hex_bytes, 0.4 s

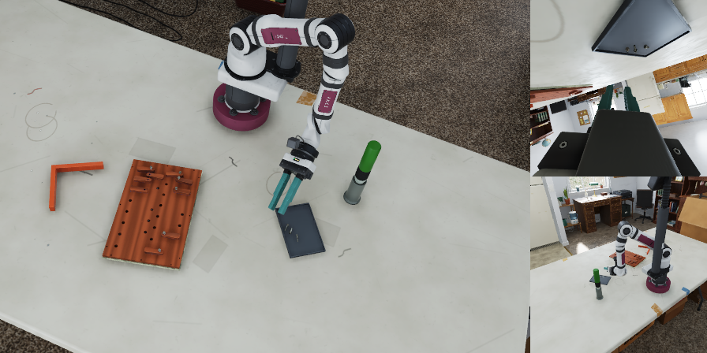R 159 1181 734, -39 45 -80, 74 -36 -56, 20. Camera 1255, 9 82 57, 99 -11 0

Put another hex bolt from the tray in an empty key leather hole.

9C08D882266198F2D1BF9
